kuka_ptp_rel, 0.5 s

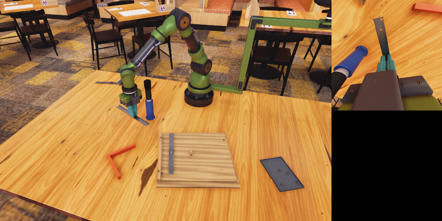R joints 27 28 -14 104 -7 58 -126, 328 -260 80, 0 0 -100, 91 -41 0, 7. Camera 1059 164 720, -75 -26 -60, -31 95 -2

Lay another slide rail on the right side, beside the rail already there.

PTP_REL {A1 -4.21, A2 -2.21, A3 9.45, A4 1.77, A5 -6.04, A6 -0.14, A7 -17.39}
GRIP(0.0)
